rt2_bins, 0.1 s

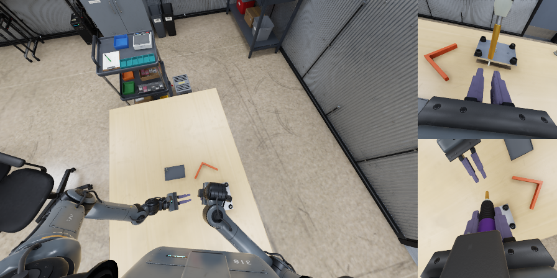R 205 29 274, -8 25 -96, 100 0 -8, 29. L 179 127 133, 25 -86 -44, -96 -28 0, 18. Base. Camera 215 4 1055, 36 2 -93, 7 -100 0

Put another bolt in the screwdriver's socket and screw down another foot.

0 132 119 127 124 127 128 255 138 141 126 143 137 132 230 128 128 128
